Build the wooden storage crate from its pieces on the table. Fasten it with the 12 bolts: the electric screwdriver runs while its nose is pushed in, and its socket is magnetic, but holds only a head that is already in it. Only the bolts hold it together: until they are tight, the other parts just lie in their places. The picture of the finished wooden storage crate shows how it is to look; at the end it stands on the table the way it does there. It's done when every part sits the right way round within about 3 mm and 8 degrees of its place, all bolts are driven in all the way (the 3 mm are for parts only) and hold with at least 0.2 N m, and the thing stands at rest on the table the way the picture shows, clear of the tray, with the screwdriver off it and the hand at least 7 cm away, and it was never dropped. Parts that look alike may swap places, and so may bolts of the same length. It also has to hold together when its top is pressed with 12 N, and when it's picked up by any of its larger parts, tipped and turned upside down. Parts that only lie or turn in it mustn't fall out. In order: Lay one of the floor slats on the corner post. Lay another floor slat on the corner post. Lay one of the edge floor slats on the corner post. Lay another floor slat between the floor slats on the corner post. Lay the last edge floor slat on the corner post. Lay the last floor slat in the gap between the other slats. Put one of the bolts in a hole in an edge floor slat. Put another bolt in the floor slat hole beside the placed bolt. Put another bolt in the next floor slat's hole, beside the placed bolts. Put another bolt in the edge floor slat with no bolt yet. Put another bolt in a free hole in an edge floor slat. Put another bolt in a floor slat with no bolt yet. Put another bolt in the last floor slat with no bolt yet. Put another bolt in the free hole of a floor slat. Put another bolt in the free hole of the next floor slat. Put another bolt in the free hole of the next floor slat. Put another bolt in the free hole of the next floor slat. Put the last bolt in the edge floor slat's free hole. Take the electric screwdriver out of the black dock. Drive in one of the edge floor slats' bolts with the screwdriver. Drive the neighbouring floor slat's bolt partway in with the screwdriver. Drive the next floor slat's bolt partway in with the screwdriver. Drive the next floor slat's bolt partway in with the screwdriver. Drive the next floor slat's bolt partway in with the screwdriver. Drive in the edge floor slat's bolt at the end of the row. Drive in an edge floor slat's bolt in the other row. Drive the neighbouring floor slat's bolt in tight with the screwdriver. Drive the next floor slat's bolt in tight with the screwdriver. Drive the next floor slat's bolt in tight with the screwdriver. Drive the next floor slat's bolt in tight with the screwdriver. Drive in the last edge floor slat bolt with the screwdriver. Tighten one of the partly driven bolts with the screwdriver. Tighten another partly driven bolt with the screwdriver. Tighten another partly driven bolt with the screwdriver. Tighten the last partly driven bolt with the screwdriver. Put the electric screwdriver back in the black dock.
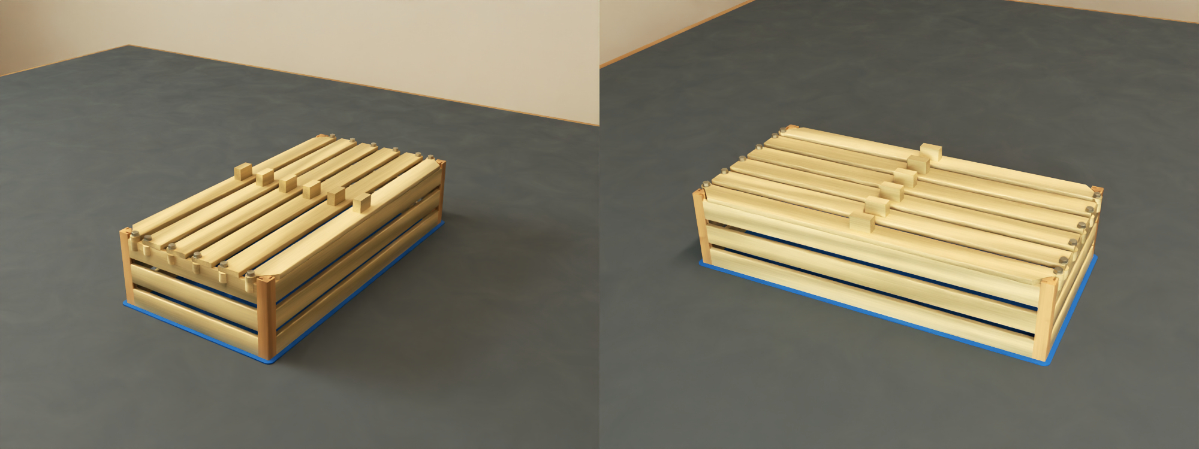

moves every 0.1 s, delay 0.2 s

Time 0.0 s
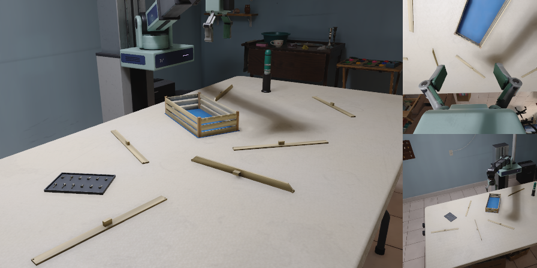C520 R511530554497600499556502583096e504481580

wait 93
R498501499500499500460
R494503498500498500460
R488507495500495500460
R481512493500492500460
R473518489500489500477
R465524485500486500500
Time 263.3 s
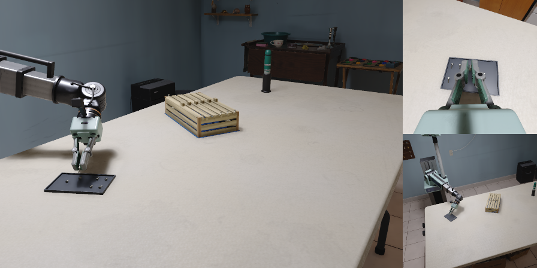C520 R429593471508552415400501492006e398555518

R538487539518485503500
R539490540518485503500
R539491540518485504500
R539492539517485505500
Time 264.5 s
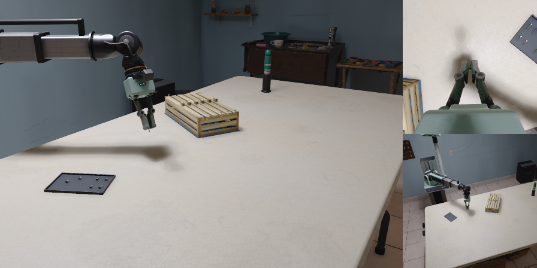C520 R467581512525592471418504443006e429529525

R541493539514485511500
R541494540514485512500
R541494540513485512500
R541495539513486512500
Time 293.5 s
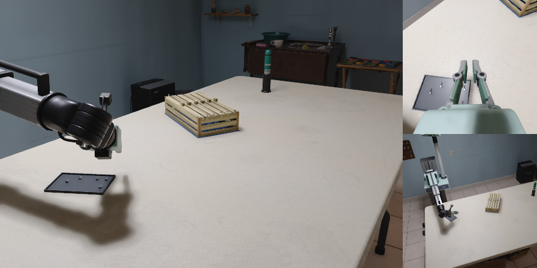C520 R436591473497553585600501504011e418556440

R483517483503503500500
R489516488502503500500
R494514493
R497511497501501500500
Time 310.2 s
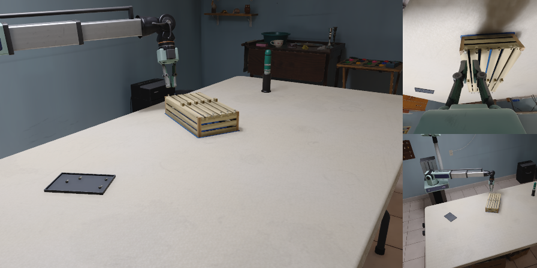C520 R465576610506597478592504540011e440523609

R480502440513505505500
R480503439514505506500
R480504439514505505500
R480505438514505505500
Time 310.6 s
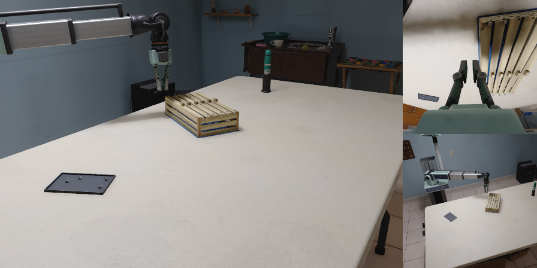C520 R458576590499600493593503535011e436522583

R480506437513505505500
R481506436514505505500
R482505437514505504500
R482505438514505504500
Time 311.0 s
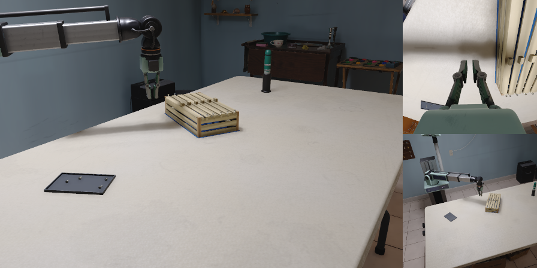C520 R451578568493599510595503530011e431524555

R482505439514505504500
R481505438514504504500
R481504437514504503500
R480505438514505503500
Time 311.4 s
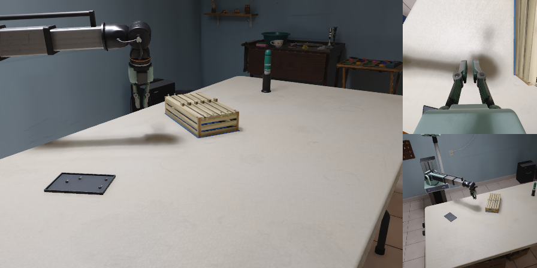C520 R445580547490596528597503525011e426527529

R479505439513505503500
R480506439513505503500
R480506439514505503500
R480507439514505502500
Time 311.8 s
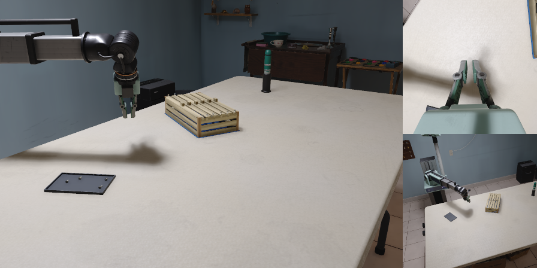C520 R438582525489589544598502520011e420532503

R480507440514505502500
R479507440514505502500
R480508440514505502500
R481509441514504502500
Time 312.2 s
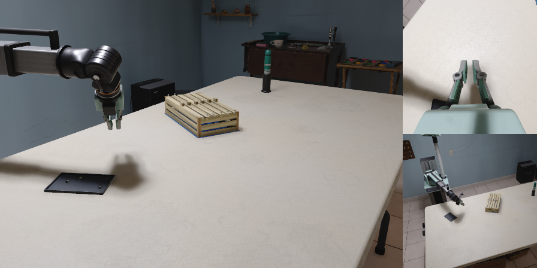C520 R430584505490580559599501515011e413538478

R482511443514504501500
R483513448513504501500
R484514453511504501500
R485516460510503501500
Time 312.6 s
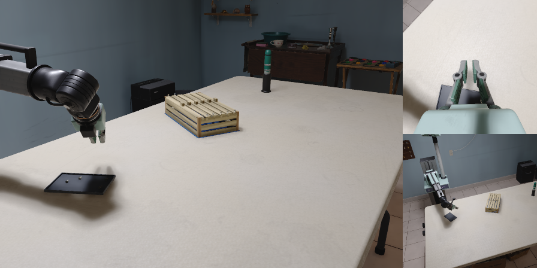C520 R424588485493569572600501509011e407547455

R487517466508503501500
R490518474507503501500
R493517482506502500500
R496515490504501500500
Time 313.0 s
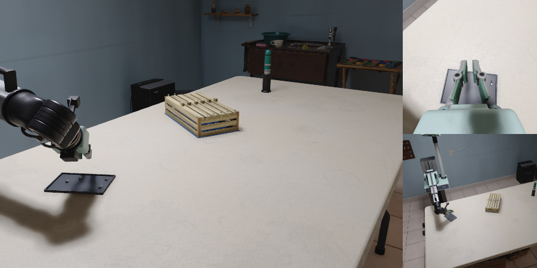C520 R418594471495560580600501505011e402556440

R499512495
R500507498
R500504499
hold
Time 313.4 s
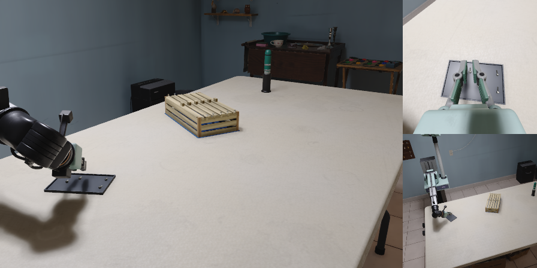C520 R417599467496556583600501504011e401561436

hold
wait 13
R500502500
R500505501500501500500
R499507501
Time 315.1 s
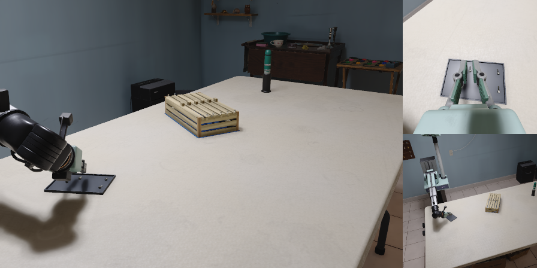C520 R417599467496556583600501504011e401561436

R499507500
R499507499
R500507499
R500506500
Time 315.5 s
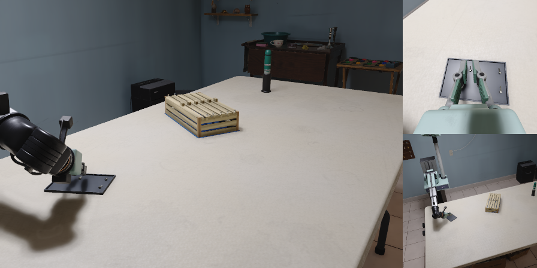C520 R417602467497556583600501503011e401564437

R501505500
hold
R500503500
R500502500500500500489
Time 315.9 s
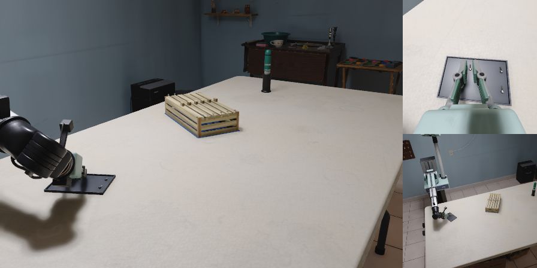C520 R417604467497556583600501503011e401565436

hold
hold
hold
hold
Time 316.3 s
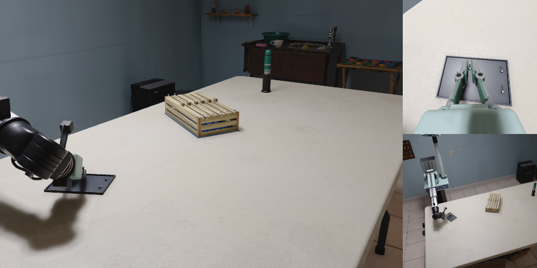C520 R417604467497556583600501503006e401565436

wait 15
R500498500
R500492500
R501484504499499500500
R503477510496498500500
R507474521493497500500
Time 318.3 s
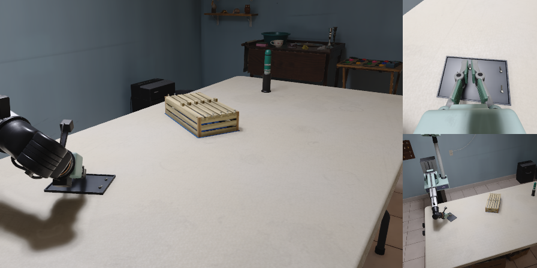C520 R417602467497556583600501503006e401563437

R511474533490497500500
R516477545488497499500
R519480554486496499500
R521483559486496498500
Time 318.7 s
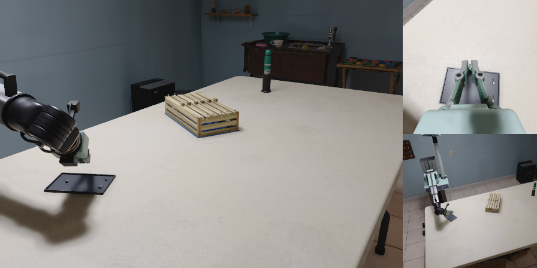C520 R420593477494565576600501507006e405552449

R522486560485495498500
R522489560485495498500
R522490560485496498500
R521491561486496498500
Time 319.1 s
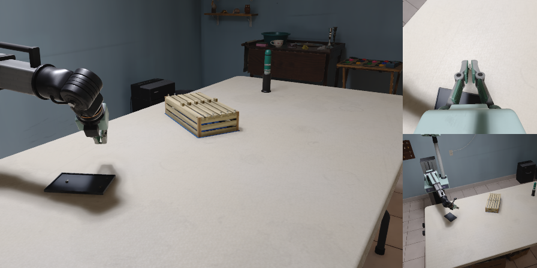C520 R428587497491577563599501512006e412541473

R521492560486496497500
R521493561486495497500
R522494561485495497500
R522494561485495497500
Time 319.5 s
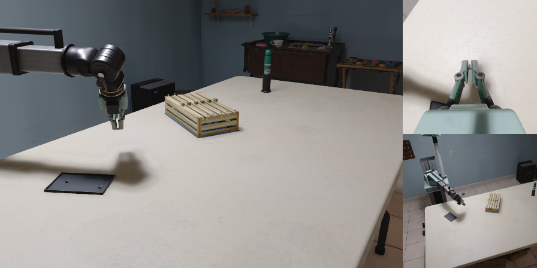C520 R436584518490587548599502517006e418534498

R523495561485496496500
R522495561486496496500
R522495562486495496500
R521494562486495496500
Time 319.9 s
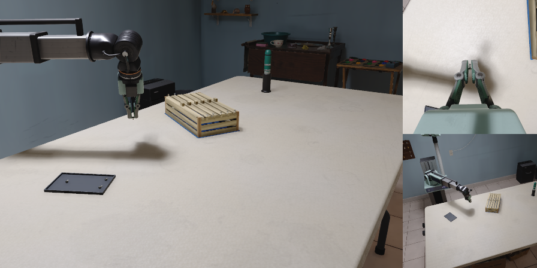C520 R444582539491595531598502522006e425529524

R521494562486495496500
R521494561486495496500
R521494560486495495500
R521494560486495495500
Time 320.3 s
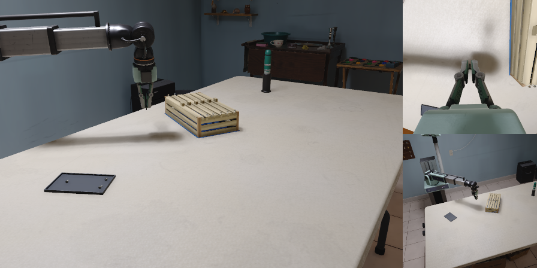C520 R451580560494599514596502528006e431526550

R522494560486496495500
R523494561486496495500
R523495562486495495500
R522495563486495494500
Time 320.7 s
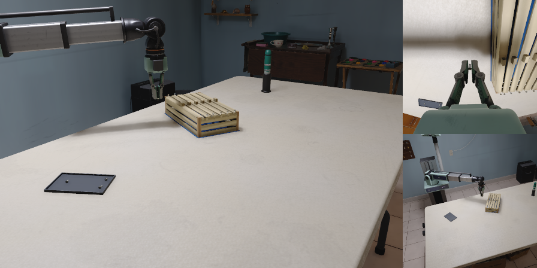C520 R459578581499600497595502532006e437524577

R521495562486495494500
R519497560486495494500
R518500556487496494500
R516504550489496495500
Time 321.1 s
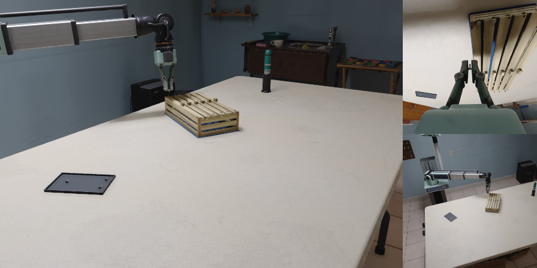C520 R467576602506598480593502538006e442523604

R515506544490497495500
R513509537492497496500
R511512530493497496500
R508513521495498497500
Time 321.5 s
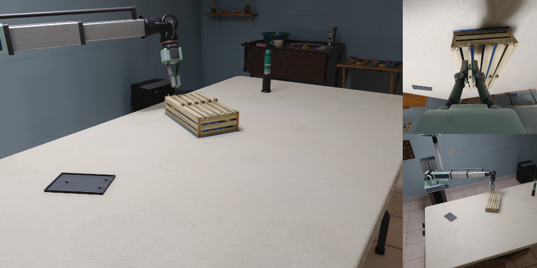C520 R472578618513594468591502541006e444527625

R505513512496498498500
R502511506
R500509502
R500506500
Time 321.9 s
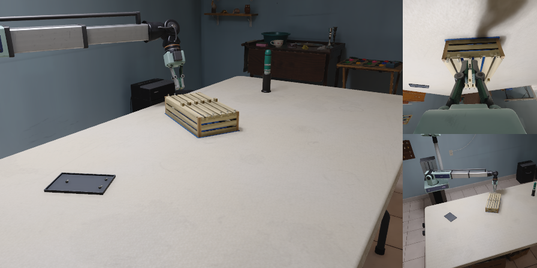C520 R474582624516592463590501543006e445532632

R499504499
R499503500
hold
R500501500
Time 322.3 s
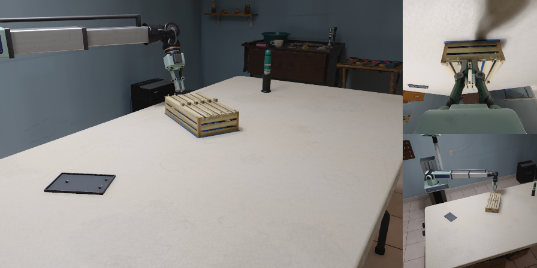C520 R474584624516592463590501544006e445534632

R500501500
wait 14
R501502499
R502505499
R501506499
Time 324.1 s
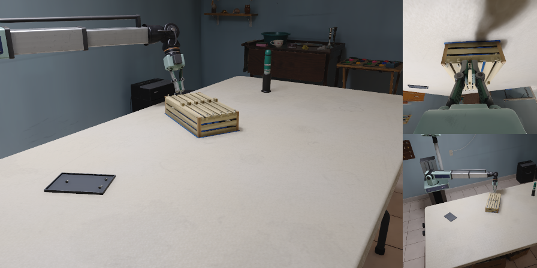C520 R474584624516592463590501544006e445534632

R500505500
hold
R499503501
hold
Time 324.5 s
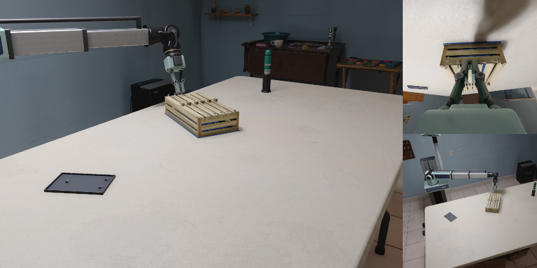C520 R474586623516592463590501544006e445536632

hold
hold
hold
hold
